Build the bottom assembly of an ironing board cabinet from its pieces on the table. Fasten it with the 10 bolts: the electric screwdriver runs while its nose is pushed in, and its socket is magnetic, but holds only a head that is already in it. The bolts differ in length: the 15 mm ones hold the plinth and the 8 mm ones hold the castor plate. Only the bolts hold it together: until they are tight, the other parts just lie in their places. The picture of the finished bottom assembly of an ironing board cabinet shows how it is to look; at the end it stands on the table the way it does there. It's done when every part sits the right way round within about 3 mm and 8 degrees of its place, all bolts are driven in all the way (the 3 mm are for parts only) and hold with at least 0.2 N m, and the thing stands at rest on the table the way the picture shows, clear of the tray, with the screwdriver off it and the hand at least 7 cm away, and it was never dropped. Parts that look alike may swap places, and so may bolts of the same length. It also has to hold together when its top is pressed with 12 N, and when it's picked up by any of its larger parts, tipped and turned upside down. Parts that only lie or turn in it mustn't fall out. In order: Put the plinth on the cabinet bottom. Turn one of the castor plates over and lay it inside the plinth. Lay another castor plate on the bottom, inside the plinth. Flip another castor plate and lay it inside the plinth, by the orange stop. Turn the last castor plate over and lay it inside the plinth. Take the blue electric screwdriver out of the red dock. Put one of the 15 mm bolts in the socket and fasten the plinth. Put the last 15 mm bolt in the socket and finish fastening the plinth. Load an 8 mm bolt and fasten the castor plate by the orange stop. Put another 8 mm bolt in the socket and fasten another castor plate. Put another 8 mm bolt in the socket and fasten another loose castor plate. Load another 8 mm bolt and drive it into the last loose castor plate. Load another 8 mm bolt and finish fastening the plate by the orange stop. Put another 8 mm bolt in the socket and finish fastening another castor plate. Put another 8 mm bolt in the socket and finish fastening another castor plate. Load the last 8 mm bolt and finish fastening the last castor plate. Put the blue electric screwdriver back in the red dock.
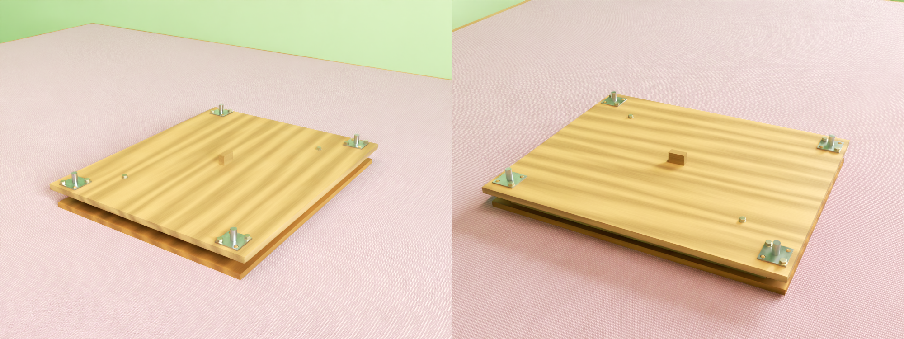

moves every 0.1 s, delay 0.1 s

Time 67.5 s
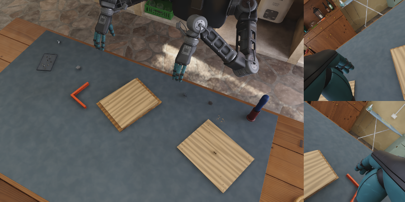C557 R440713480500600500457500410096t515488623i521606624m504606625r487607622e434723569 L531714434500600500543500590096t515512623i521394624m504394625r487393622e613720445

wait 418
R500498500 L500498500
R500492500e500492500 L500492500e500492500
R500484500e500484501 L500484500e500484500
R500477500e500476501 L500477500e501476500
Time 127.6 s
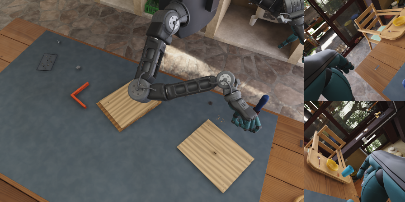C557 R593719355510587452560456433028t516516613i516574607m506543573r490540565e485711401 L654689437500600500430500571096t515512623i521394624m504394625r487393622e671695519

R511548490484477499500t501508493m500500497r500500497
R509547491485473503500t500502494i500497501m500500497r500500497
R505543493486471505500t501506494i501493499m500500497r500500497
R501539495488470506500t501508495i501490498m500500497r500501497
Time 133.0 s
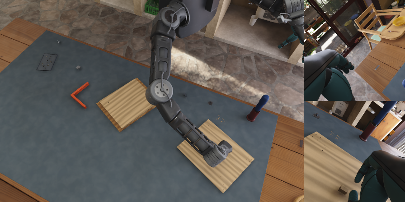C557 R581785357503600503575496566009t517530606i518564608m506544574r490540566e505699390 L654689437500600500430500571096t515512623i521394624m504394625r487393622e671695519

R495513506
R498512503
R500510501
R501509500
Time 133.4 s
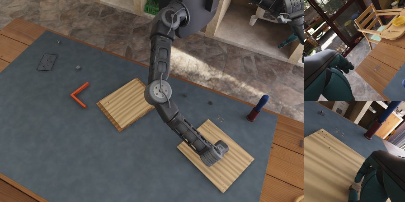C557 R579790359503600503575496566009t517530606i518564608m506544574r490540566e503701391 L654689437500600500430500571096t515512623i521394624m504394625r487393622e671695519

R500507500
hold
hold
hold
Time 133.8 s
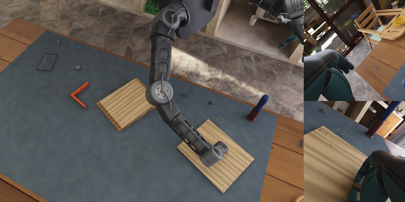C557 R579792359503600503575496566009t517530606i518564608m506544574r490540566e505702391 L654689437500600500430500571096t515512623i521394624m504394625r487393622e671695519

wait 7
R500501500
hold
R500501500
R500501500
R500502500t500501500
Ri500499500
Rt501505498i501495498m500500499r500500499
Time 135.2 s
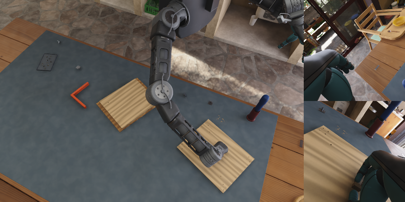C557 R579793359503600503575496566008t518530606i518564608m506544574r490540566e505703391 L654689437500600500430500571096t515512623i521394624m504394625r487393622e671695519

Rt501511496i502489495m500500497r500500497
Rt502516493i503485492m500500497
Rt501512495i502490495m500500497r500500497
Ri502490496m500500497r500500497
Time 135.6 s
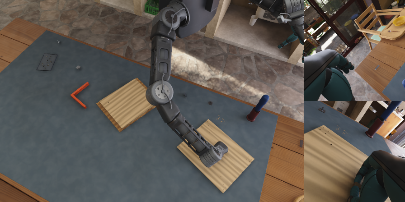C557 R579793359503600503575496566000t518537604i519558605m506544572r490540563e505703391 L654689437500600500430500571096t515512623i521394624m504394625r487393622e671695519

Rt501510495i502489495m500500497r500500497
Rt501511495i502488494m500500497r500500497
Rt500512494i501487493m500500497r500501497
Rm500500497
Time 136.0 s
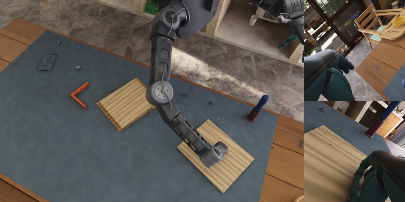C557 R579793359503600503575496566000t519539605i522558607m507544568r490540560e505703391 L654689437500600500430500571096t515512623i521394624m504394625r487393622e671695519

R499501501t499509495i496490494m500500497r500501498
R500500500t501512493i498487492r500501498
Rt502513492i501485491m500501498r500501499
R501499499t503514492r500502499
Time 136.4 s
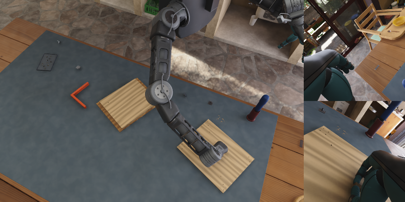C557 R579793359503600503575496566000t517539605i519558607m507544564r490542557e505703391 L654690437500600500430500571096t515512623i521394624m504394625r487393622e671695519

Ri501485490
Rt503515491
R501499499
hold
hold
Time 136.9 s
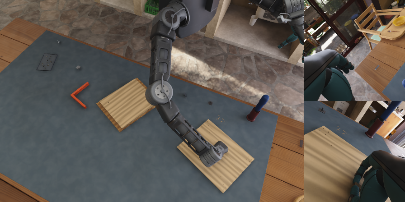C557 R579792359503600503575496566000t518539605i520557608m507545563r490543556e505703391 L654690437500600500430500571096t515512623i521394624m504394625r487393622e671695519

hold
hold
Ri502484490
hold
Rt503515491
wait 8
R500499499
R500496499
R500493499t504515491i503485489
R500489499
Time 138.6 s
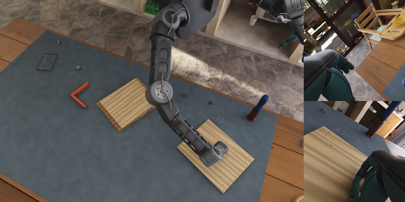C557 R579792359503600503575496566000t517538606i519557608m507545563r490543556e504702391 L654689437500600500430500571096t515512623i521394624m504394625r487393622e671695519

R500486500
R500482500
R500478500
R500475499
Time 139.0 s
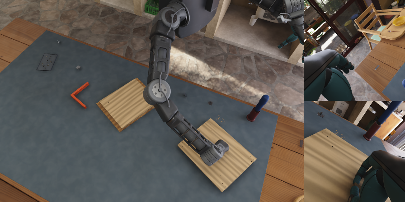C557 R579787359503600503575496566000t518538606i519557608m507545563r490543556e502700390 L654689437500600500430500571096t515512623i521394624m504394625r487393622e671695519

R500475499
R500480499
R500485499
R500492500
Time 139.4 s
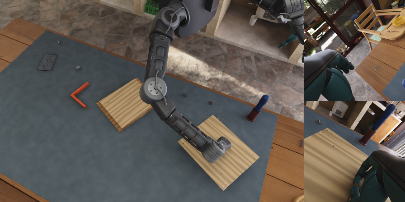C557 R579778359503600503575496566000t518538606i519557608m507545563r490543556e498695390 L654689437500600500430500571096t515512623i521394624m504394625r487393622e671695519

hold
hold
hold
hold
hold
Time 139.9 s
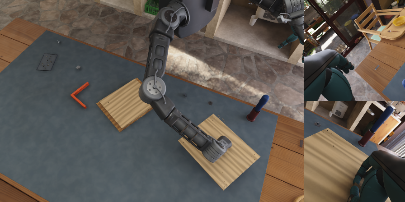C557 R579776359503600503575496566000t518538606i519557608m507545563r490543556e498695389 L654689437500600500430500571096t515512623i521394624m504394625r487393622e671695519

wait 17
Ri503485488
hold
hold
hold
Rt503515491
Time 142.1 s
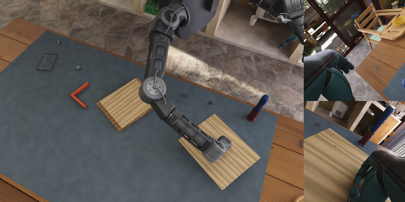C557 R579776359503600503575496566000t518538606i519557608m507545563r490543556e498695389 L654689437500600500430500571096t515512623i521394624m504394625r487393622e671695519

hold
hold
hold
hold
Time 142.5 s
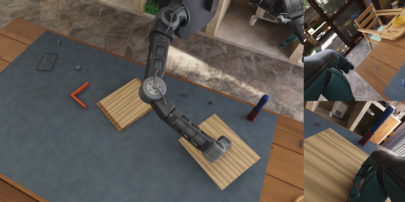C557 R579776359503600503575496566000t518538606i519557608m507545563r490543556e498695389 L654689437500600500430500571096t515512623i521394624m504394625r487393622e671695519

hold
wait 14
R494498504500498500500
R485498510500494500500
R473499517500490500500
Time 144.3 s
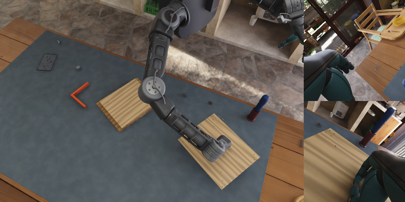C557 R578776360503600503574496567000t518538606i519557608m507545563r490543556e497694390 L654689437500600500430500571096t515512623i521394624m504394625r487393622e671695519

R465499521500488500500
R462499524500486500500
R462499525501485500500
R462500526501485501500
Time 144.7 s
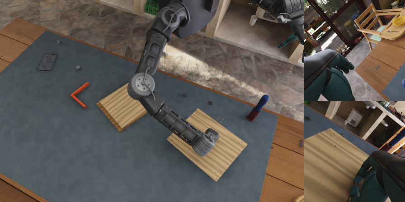C557 R563776369503600503560496580000t519538606i519557608m507545563r490543556e486691392 L654690437500600500430500571096t515512623i521394624m504394625r487393622e671695519

R463500525500486501500
R462500524500486500500
R461500524501486500500
R462500525501486501500
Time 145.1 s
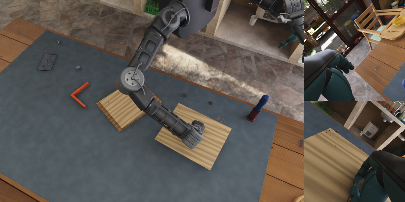C557 R548776380502600503543496590000t519538606i519557608m507545563r490543556e475687395 L654689437500600500430500571096t515512623i521394624m504394625r487393622e671695519

R463500526500485501500
R464500525500485500500
R462499524501485500500
R462499524501486500500
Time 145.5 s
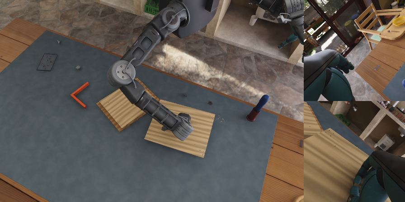C557 R532777391501600504523496597000t519538606i519557608m507545563r490543556e466682400 L654689437500600500430500571096t515512623i521394624m504394625r487393622e671695519

R463499525500486500500
R464499526500486501500
R463499525500486501500
R463498524500486500500
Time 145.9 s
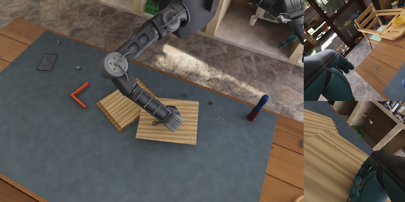C557 R517776401500600504503496600000t519538606i519557608m507545563r490543556e459675405 L654689437500600500430500571096t515512623i521394624m504394625r487393622e671695519

R463498524501485500500
R465498525501485501500
R465500525500486501500
R464500525500486500500
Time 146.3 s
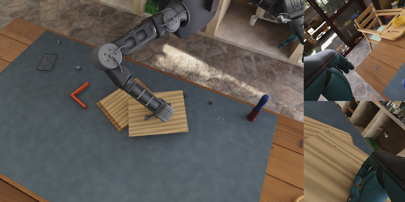C557 R502776412499600504482496598000t519538606i519557608m507545563r490543556e453668410 L654689437500600500430500571096t515512623i521394624m504394625r487393622e671695519

R462499526500486500500
R462498527500485500500e490483515
R463499527500486501500
R464499525500486500500
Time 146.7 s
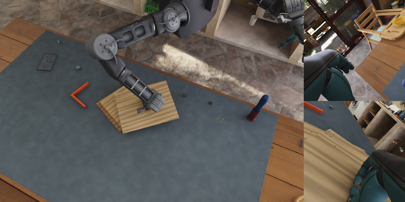C557 R486776423499600504462496592000t519538606i519557607m507545563r490543556e449661416 L654689437500600500430500571096t515512623i521394624m504394625r487393622e671695519

R463499525501486500500
R463497523500486500500
R466497523500487501500
R473497518500490501500
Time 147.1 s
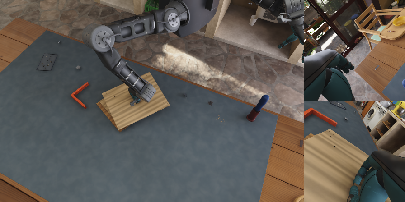C557 R471776433499600503444496583000t519538606i519556607m507545563r490543556e447653421 L654690437500600500430500571096t515512623i521394624m504394625r487393622e671695520

R482498512500493500500
R490499505500496500500
R497499502
hold
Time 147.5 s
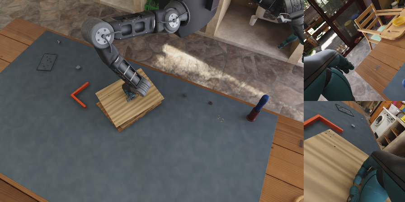C557 R464776437498600503437496577000t519538606i519556607m507545563r490543556e447649423 L654689437500600500430500571096t515512623i521394624m504394625r487393622e671695520

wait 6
Rt502515491
hold
hold
hold
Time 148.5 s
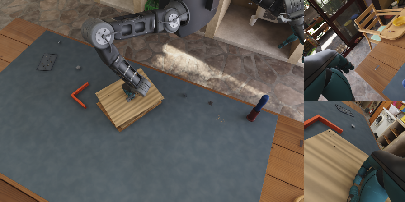C557 R465776437498600503437496577000t519538606i519556607m507545563r490543556e447649423 L654689437500600500430500571096t515512623i521394624m504394625r487393622e671695520

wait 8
Rt501515491
R499499500
R498501499500499500500
R497503498500498500500
R498504498500497500500
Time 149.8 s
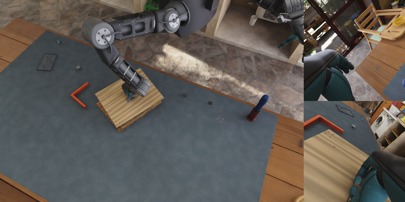C557 R464777437498600503436496577000t519538606i519556607m507545563r490543556e447649423 L654689437500600500430500571096t515512623i521394624m504394625r487393622e671695520

R498503498
R498503498500498500500
R498503497500498500500
R498504498500497500500
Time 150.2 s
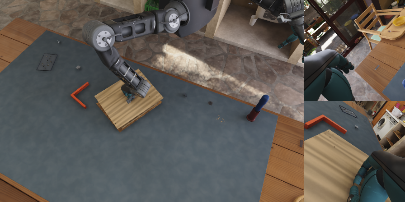C557 R463779436498600504434496575000t519538606i519556607m507545563r490543556e447651421 L654689437500600500430500571096t515512623i521394624m504394625r487393622e671695520

R498505498
R499506500
R499506500
hold
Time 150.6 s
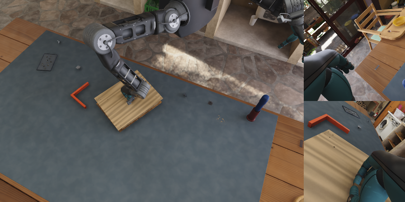C557 R463781436498600504432496573000t519538606i519556607m507545563r490543556e448653420 L654689437500600500430500571096t515512623i521394624m504394625r487393622e671695520

hold
hold
hold
hold
hold
